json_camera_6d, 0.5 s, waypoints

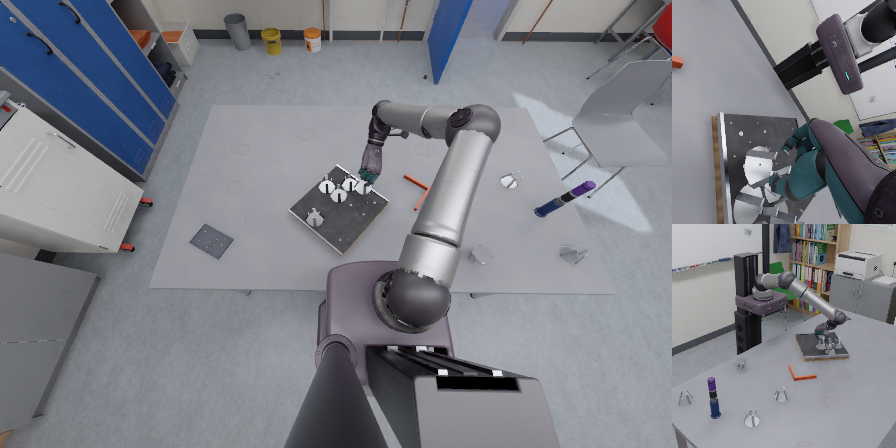R 114 -173 867, -32 45 84, 6 89 -45, 22, tips 15 20 124, 15 69 125, 7 45 63, -10 43 56, -22 42 51. Base. Camera 848, 0 -41 -91
{"arm": {"position": [0.114, -0.173, 0.867], "rotation": [0.946, 0.089, 0.310, 0.064, 0.890, -0.450], "gripper": 0.022, "thumb": [0.015, 0.020, 0.124], "index": [0.015, 0.069, 0.125], "middle": [0.007, 0.045, 0.063], "ring": [-0.010, 0.043, 0.056], "little": [-0.022, 0.042, 0.051]}, "base": [0.000, 0.000, 0.000]}

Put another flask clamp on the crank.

{"arm": {"position": [0.114, -0.160, 0.894], "rotation": [0.947, 0.081, 0.311, 0.071, 0.891, -0.448], "gripper": 0.007, "thumb": [0.016, 0.031, 0.122], "index": [0.017, 0.059, 0.123], "middle": [0.007, 0.045, 0.063], "ring": [-0.011, 0.043, 0.056], "little": [-0.021, 0.042, 0.051]}, "base": [0.000, 0.000, 0.000]}
